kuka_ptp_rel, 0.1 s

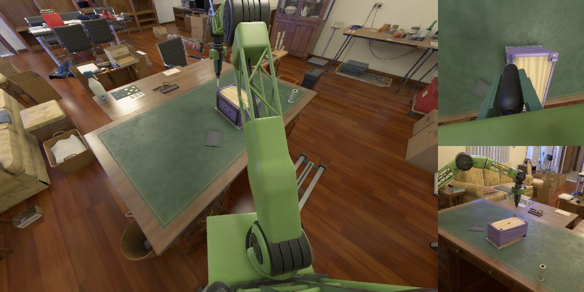R joints -6 47 60 0 72 144, 1049 103 295, 1 0 -100, 67 -74 0, 30. Torso joints 580. Base. Head -5 50. Camera 16 188 737, 64 -6 -77, -9 -100 0

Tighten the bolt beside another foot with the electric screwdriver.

PTP_REL {A1 0.04, A2 -0.40, A3 0.05, A4 0.00, A5 0.31, A6 -0.04}
GRIP(19.8)
